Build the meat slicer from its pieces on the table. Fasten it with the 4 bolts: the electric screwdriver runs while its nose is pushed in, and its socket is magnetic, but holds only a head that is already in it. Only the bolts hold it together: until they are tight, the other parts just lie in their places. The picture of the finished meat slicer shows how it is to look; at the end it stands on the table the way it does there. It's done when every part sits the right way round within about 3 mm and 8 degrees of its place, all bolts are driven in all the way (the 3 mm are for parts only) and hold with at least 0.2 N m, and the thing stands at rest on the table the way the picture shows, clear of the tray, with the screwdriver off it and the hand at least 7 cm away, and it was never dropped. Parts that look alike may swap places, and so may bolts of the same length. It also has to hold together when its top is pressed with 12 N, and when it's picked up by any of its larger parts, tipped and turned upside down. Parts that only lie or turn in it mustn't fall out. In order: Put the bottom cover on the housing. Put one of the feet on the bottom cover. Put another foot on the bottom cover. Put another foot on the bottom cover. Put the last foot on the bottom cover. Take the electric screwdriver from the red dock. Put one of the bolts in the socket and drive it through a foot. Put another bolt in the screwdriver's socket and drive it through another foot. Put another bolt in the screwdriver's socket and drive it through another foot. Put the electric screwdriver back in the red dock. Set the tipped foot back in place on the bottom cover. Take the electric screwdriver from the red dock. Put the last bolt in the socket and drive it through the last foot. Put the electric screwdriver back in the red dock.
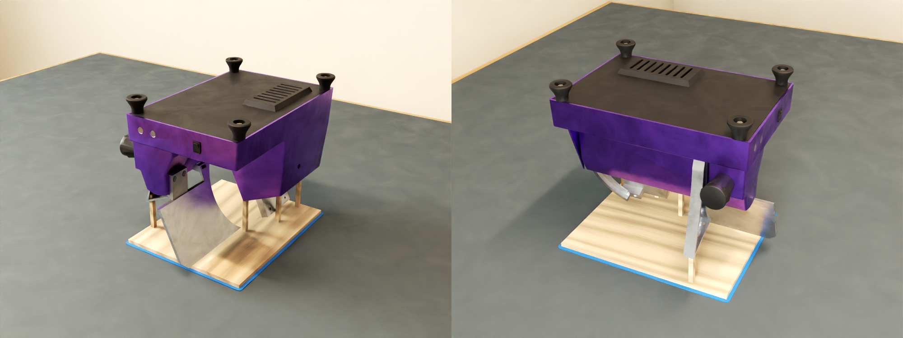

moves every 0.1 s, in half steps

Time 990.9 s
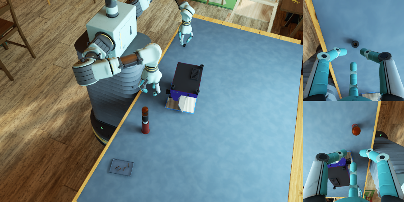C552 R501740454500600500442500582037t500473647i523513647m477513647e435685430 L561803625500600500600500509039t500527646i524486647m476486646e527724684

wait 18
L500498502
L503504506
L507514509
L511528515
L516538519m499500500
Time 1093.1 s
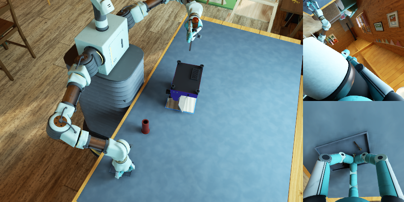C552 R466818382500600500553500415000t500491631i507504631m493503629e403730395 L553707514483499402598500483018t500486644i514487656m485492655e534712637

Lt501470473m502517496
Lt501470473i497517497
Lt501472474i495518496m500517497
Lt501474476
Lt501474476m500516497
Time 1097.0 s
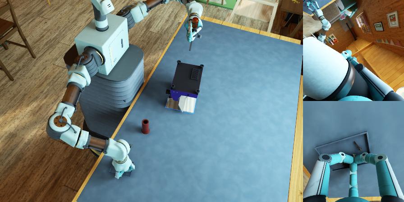C552 R466818382500600500553500415000t500491631i507504631m493503629e403730395 L553707514483499402598500483015t500485644i511492653m485491655e534712637

Lt501471474i498513498m498516498
Lt501473475
Lt501474476i499514498m500517497
Lt501474476i500514498
Lt501474476i501514499m503519496
Lt501474476
Lt501474476i501514499m500517497
Lt501474476i500515498
Lt501475477i500515498
Lt501475477
Lt501475477i495518497
Lt501475478m501518496
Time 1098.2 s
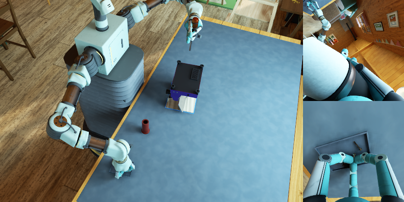C552 R466818382500600500553500415000t500491631i507504631m493503629e403730395 L553707514483499402598500483026t500480640i518484657m483491656e534712637

Lt501475478i494518496
Lt501474477m502518496
Lt501471475i494519496m502517496
Lt501471475i494519495m501517496
Lt501472475i494519495
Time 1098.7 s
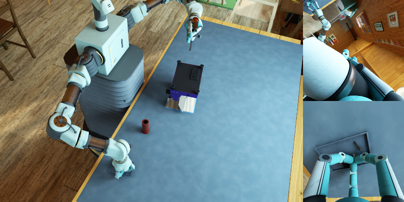C552 R466818382500600500553500415000t500491631i507504631m493503629e403730395 L553707514483499402598500483021t500481641i515486656m486493655e534712637

Lt501474476i496518495m501517496
Lt501475477i495519494
Lt501474477i497518495
Lt501476478i498517494
Lt501475478m500515497
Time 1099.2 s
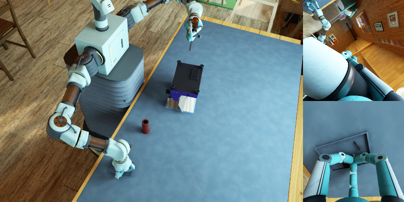C552 R466818382500600500553500415000t500491631i507504631m493503629e403730395 L553707514483499402598500483013t500482642i509491652m488494654e534712637

Lt501474477i500514497m499515497
Lt501474477i502513498m499515498
Lt501473476i502512499m498515498
Lt501474476i502512499m497514498
Lt501473476m497515498
Lt501475477i503511500
Lt501476478m498515498
Lt501475477
Lt501476478i501513499
Lt501477479m502517497
Lt501477479i499514498m503517496
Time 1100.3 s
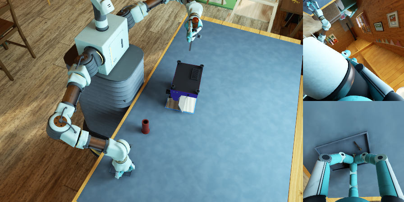C552 R466818382500600500553500415000t500491631i507504631m493503629e403730395 L553707514483499402598500483021t500480640i511488655m483491656e534712637

Lt501477479i500514498
Lt501477479i500514499
Lt501477480m501516497
Lt501477480i501513499
Lt501477480i501514499
Lt501474478
Lt501473477i499516498
Lt501474477i496517497
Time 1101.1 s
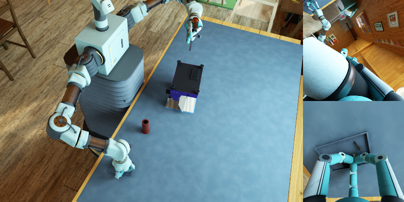C552 R466818382500600500553500415000t500491631i507504631m493503629e403730395 L553707514483499402598500483025t500482642i519483657m483492656e534712637

Lt501474478m502516496
Lt501476479i495518497
Lt501475479i494519496m502516496
Lt501473477m501515497
Lt501472476i494519496m501515497
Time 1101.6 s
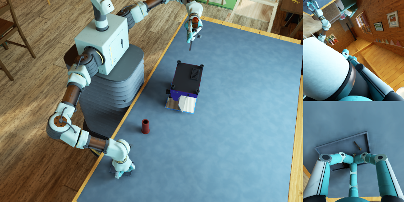C552 R466818382500600500553500415000t500491631i507504631m493503629e403730395 L553707514483499402598500483019t500485643i516485656m486493655e534712637

Lt501471475i494519495
Lt501473477i494519495m500515497
Lt501475478i496518495
Lt501475478i495519494
Lt501472476i497517495
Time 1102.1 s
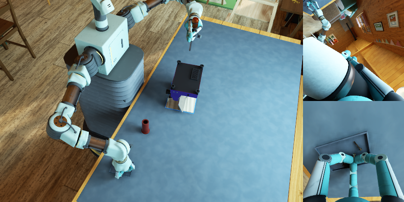C552 R466818382500600500553500415000t500491631i507504631m493503629e403730395 L553707514483499402598500483015t500483643i510489654m487494654e534712637

Lt501472476i498517494
Lt501473476i498516495m498513498
Lt501474477i500514497
Lt501473476i502513498
Lt501474476i502512499
L496496498500500500500t501474477
R496498500 L493494493t501475477m498514498
R498492500 L488492479500502500500t501476479i503512500
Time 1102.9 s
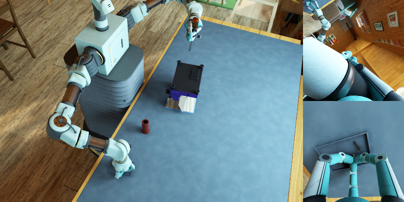C552 R466818382500600500553500415000t500491631i507504631m493503629e403730395 L553707514483499402598500483016t500481641i509491652m486493655e534713637

R496482500 L478488458502506500500t501475478i503511500m498514498
R498468502 L470482434504508498500t501475478m498514498
R499448508502500498500t500502500i497498499 L460476415504510498500t501472476i500513498
R503432516504502496500 L455472404504510498500t501472476i499513498
R512420527509504489500 L451470400502510500500t501472475
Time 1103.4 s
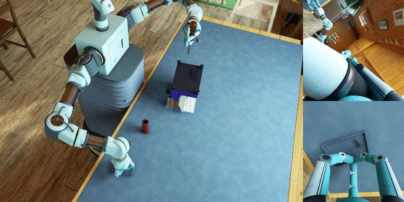C552 R466813383500600501553500415000t500491631i507504631m493504630e400729395 L548705502478500402598500478018t500483642i511489654m484492656e540709626

R522416544517504484500t500502499i497498498m502499499 L451470398502510500500t501473476
R534416561524506478500 L451472396502510500500t501474477
R543418575530506473500 L451472396502512500500t501474477i500513499
R547420580534508471500 L452470394502512500500t501472475m500515498
R549420582535508469500 L452468392502512500500t501471475i500513499
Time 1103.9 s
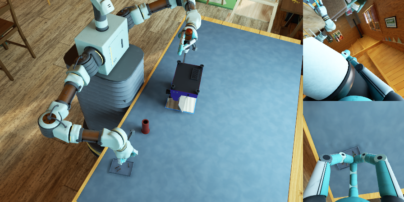C552 R473796395516597516550506413000t500492632i507504632m493504630e394728396 L537699478469501405595501469019t500485644i513487655m483491656e546703605

R547420582537508469500 L452468390500512500500t501471475i501513499
R545422582537508469500 L450468392500512498500t501472475m501515497
R548420586539508468500 L448470394500510500500t501473475m502516497
R548420588539508468500 L447470396500510500500t501472474i497516498m503517497
R548420590540508470500 L447472398500510500500t501471474m505518496e482476383
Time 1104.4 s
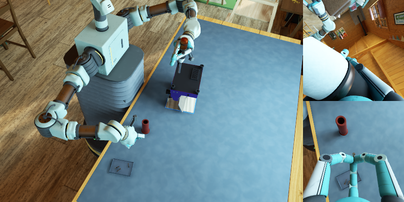C552 R484780412538584539547519414000t500492632i507504632m493504630e391728397 L528693455461500408592501461027t500480640i517485657m480489657e547699581

R546422588540508470500 L449472402500510500500t501474476i495517497
R546426586540506470500 L454474410500510500500t501475477i493518496m503517497
R546426584540506470500 L461476423498508500500t501474476i492519496m503516496
R548426586540506470500 L471480444498506500500t501473475i491520495
R548424588540506470500 L481486466t501473475i491520495m504517495
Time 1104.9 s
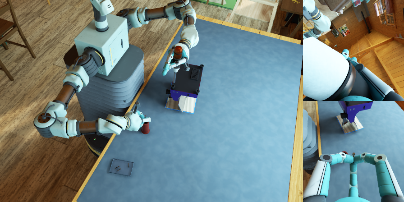C552 R494764430555561557548532419000t500492632i507504632m493504630e391728397 L519689437455499411589501455022t500480640i515486656m485492655e543696561

R550426590540506470500t500502499 L489490485t501474477i495518496
R550426592542504472500 Lt501475477i491520494m502515496
R550426590542504472500 Lt501474476i497517496m502515496
R548428588540504472500e545490490 L498496502t501471475i491520493m501515497
R548432584536504475500 Lt501473475i497517495m500514498
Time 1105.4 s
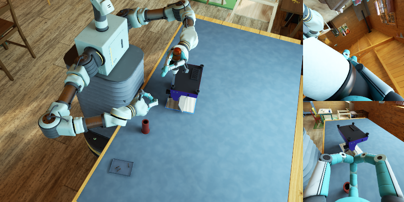C552 R504750446565535568553543427000t500492632i507504632m493504630e397728396 L518688435454498411589501454017t500481641i513487656m489495653e542696558

R547436580532502477500i496498498 Lt501474476i495518494m499514498
R544448570525502484500 Lt501475477i500514496m499514498
R539458559517502488500 Lt501476478i501514497m498513498
R530470544m503499499 Lt501476478m497513499
R519480528 Lt501476478i503512499
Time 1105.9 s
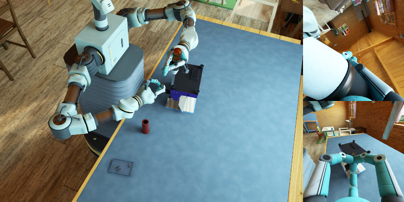C552 R514738461569512571558549435000t500492632i506504632m493504631e408727394 L518688434455498411589501455016t500480640i507492652m485492656e542696558

R509488515502500498500t500503499 Lt501476478i504512500m499514498
Lt501476478i504511500m499514498
Lt501476479m501516497
Rt500503498i496497497 Lt501476479m502516497
Rm503498498 Lt501475478i502513499
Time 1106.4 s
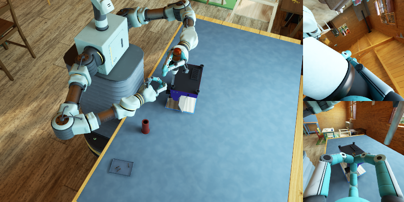C552 R516737463569511571558549436000t500492632i506504632m493504631e410727394 L518688434455498411589501455018t500485643i511490654m482490656e542696558

Lt501473477i502512499m502516497
Lt501473477i501512499m502516497
Lt501473476m502516496
Lt501473476i500513499m502516496
Lt501475477i500513499m503516496
Lt501476478i501512499m502515496
Lt501476478i500513499m502515496
Lt501477479m501515497
Lt501477479i500513498
Lt501477479i496515497
Lt501478480m499514498
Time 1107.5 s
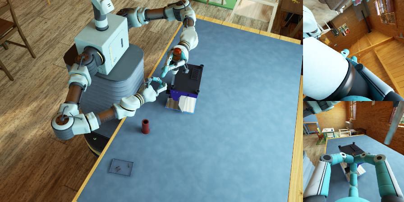C552 R516737463569511571558549436000t500492632i506504632m493504631e410727394 L518688434455498411589501455020t500479639i514487656m488494654e542696558

Lt501477480i498514498m498514498
Lt501478481m498513498
Lt501477480i498514498m497513498
Lt501474478
Lt501473478
Lt501475478i497515498
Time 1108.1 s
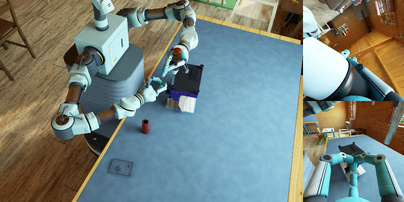C552 R516737463569511571558549436000t500492632i506504632m493504631e410727394 L518688434455498411589501455020t500481641i514487656m485492655e542696558

Lt501475478
Lt501473477i498515498
Lt501476479i495517496
Lt501475478i493518496
Lt501473477i495517496m499514498
Lt501474477
Lt501475478m499514498
Lt501475478m499514498
Lt501475478
Lt501475478m501515498
Lt501474477
Lt501474477m501515497
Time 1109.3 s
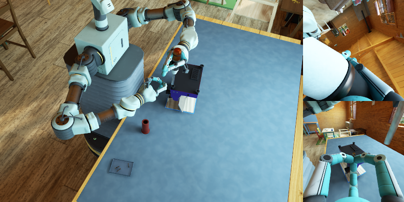C552 R516737463569511571558549436000t500492632i506504632m493504631e410727394 L518688434455498411589501455020t500481641i511489654m483491656e542696558

Lt501474477i500514498m503516497
Lt501475478
Lt501475478i501514498m501515497
R502496500 Lt501474477m502515497
R508496495 Lt501473476m504517497
R521494482 Lt501473476i500514498m505517496
R535492469 Lt501475477m505517496
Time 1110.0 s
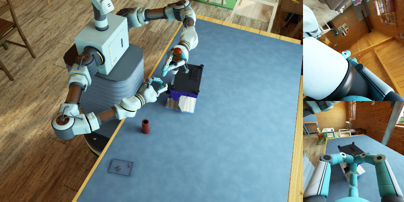C552 R516737462569511571558549436000t500492632i506504632m493504631e411727394 L518688435455498411589501455022t500480640i511489654m481490657e542696558

R544490458 Lt501476478m502516497
R548488454 Lt501476479m502516496
R543490460 L498496504t501477479i501514499m502516496
R531490469 Lt501476478m503516496
R519494482 Lt501473477i502514499
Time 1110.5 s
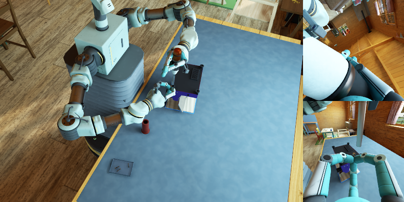C552 R526736453569511571558550436000t500492632i506504632m493504631e417727393 L518688434455498411589501455019t500481641i514487656m487493655e542696558

Lt501476478m501515497
R502496500 Lt501476479i500515498
Lt501475478
Lt501475478m500514497
Lt501473476i499516498
Lt501473476i498516498
Lt501474477i498516498m498513498
Lt501476479i499516498
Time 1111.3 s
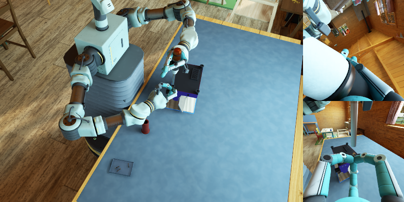C552 R527736451569511571558550436000t500492632i506504632m493504631e417727393 L518688435455498411589501455021t500480640i517485657m488494654e542696558

Lt501476478m497513499
Lt501473477i497517497
Lt501473476i496517497
Lt501473476i497517497m500515497
Lt501472476i496517496m502515497
Lt501475477i496517496m501515497
Lt501474477
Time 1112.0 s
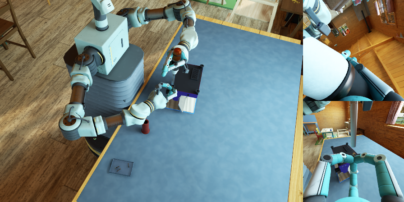C552 R527736451569511571558549436000t500492632i506504632m493504631e417727393 L518688435455498411589501455019t500481641i510489654m484492656e542696558

Lt501474477i498516497m501515497
Lt501475477i498516497
Lt501473476
Lt501473476i499515497
Lt501475478i500515498
Lt501474477i500514498
Lt501472476i500514498
Lt501471475i501513499
Lt501470475
Lt501470474i500513498m499514498
Lt501471474i499514498
Lt501471474i499514498
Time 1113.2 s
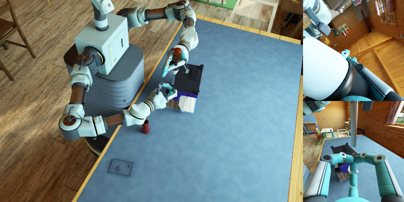C552 R527736451569511571558549436000t500492632i506504632m493504631e417727393 L518688435455498411589501455021t500481641i514488656m483491656e542696558

Lt501473475i498514498
Lt501475476
Lt501475477
Lt501475477i498515498
Lt501476477
Lt501474476i498515498
Lt501474477m502516497
Lt501476478i495517497m502516496
Lt501474476
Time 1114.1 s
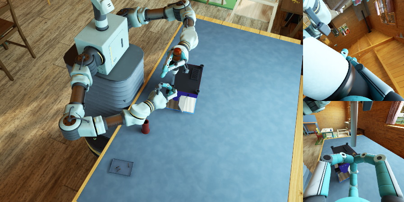C552 R527736451569511571558549436000t500492632i506504632m493504631e417727393 L518688435455498411589501455024t500484643i518484657m483491656e542696558

Lt501472475m503516496
Lt501474476i497516497
Lt501476478i497516497m502515497
Lt501476478i496516496m501515497
Lt501476478i496516496m500514497
Lt501475478m499514498
Lt501475478m499514498
Lt501474477m499514498
Lt501472476i500513498m500514497
Lt501472476
Lt501472475i500513498
Lt501472475m500514498
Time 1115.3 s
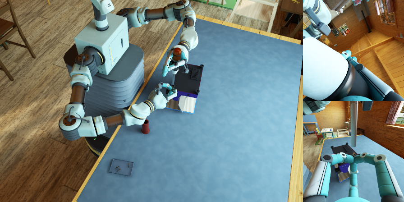C552 R527736451569511571558549436000t500492632i506504632m493504631e417727393 L518688435455498411589501455015t500484643i510490654m486493655e542696558

Lt501472475i500512499m498514498
Lt501473475m499514498
Lt501475477
Lt501476478i499514498m499514498
Lt501475477
Lt501474476
Lt501473476
Lt501475477
Lt501474477m502516497
Lt501472475
Lt501473476
Lt501471475m502516497
Lt501471474i498515497
Lt501471474
